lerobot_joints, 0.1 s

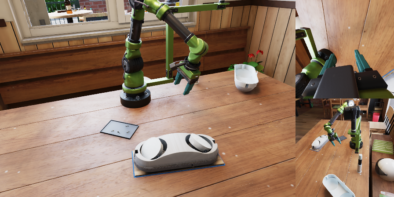R joints -18 12 23 119 -21 84 -90, 192 186 135, -36 -13 -93, 90 23 -38, 62. Camera 967 -203 556, -84 24 -49, 30 95 -5
{"j1.pos": -17.7, "j2.pos": 12.2, "j3.pos": 22.8, "j4.pos": 118.6, "j5.pos": -20.9, "j6.pos": 84.1, "j7.pos": -89.9, "grip.pos": 66}

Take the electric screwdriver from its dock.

{"j1.pos": -19.9, "j2.pos": 13.0, "j3.pos": 27.2, "j4.pos": 115.2, "j5.pos": -17.3, "j6.pos": 84.5, "j7.pos": -97.1, "grip.pos": 66}
